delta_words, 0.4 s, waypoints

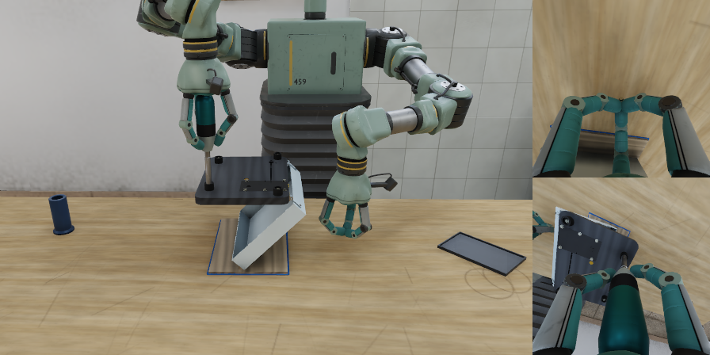R -112 243 814, 2 100 2, -99 2 15, 23, tips 0 -17 146, 22 10 146, -14 9 146. L 165 476 856, -2 100 1, 63 3 -78, 0, tips 0 8 131, 7 -4 132, -6 -4 131. Base. Camera 515, 0 37 93, 100 1 0

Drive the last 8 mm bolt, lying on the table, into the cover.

R right 22 up 31 away 11 tipnear 1 ccw 2 close 15t500526484i467483477m529482476 L right 4 up 17 away 10 tipaway 8 ccw 14 tipleft 5t500498498i498501498m502501498 B500500500
